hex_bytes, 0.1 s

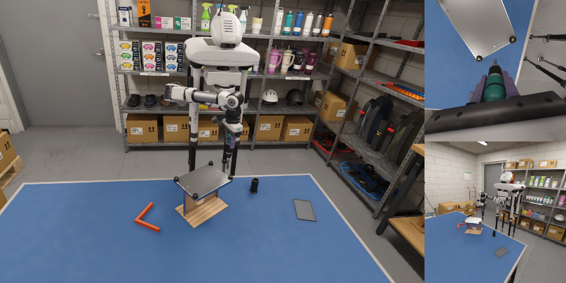R 124 592 1010, 1 100 0, -44 0 90, 32. Base. Camera 1700, 3 50 87, 100 -7 0

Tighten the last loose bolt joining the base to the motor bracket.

8667FC7E17F280E8E3FCC800800800
